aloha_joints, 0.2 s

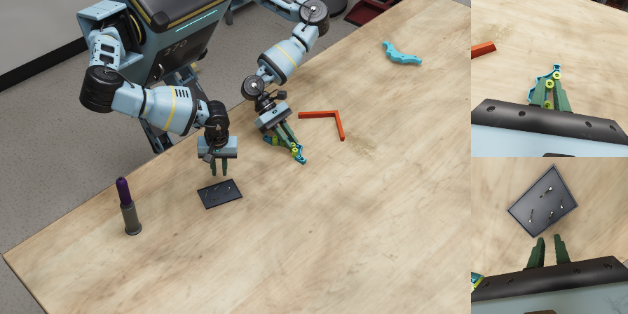R joints 137 41 -124 104 96 -65 -77, 510 -228 40, 0 0 -100, -71 -71 0, 20. L joints 116 13 -113 105 23 -82 -69, 574 14 34, 81 0 -58, 0 -100 0, 16. Torso joints 348. Base. Camera 1423 -960 1251, -54 47 -70, 68 73 -4
[2.016, 0.223, -1.974, 1.824, 0.396, -1.424, -1.205, 0.15, 2.385, 0.708, -2.157, 1.815, 1.683, -1.132, -1.336, 0.18, 0.348, 0.000, 0.000, 0.000]

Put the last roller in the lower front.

[2.015, 0.223, -1.975, 1.823, 0.395, -1.424, -1.204, 0.27, 2.385, 0.708, -2.157, 1.815, 1.683, -1.133, -1.337, 0.18, 0.348, 0.000, 0.000, 0.000]
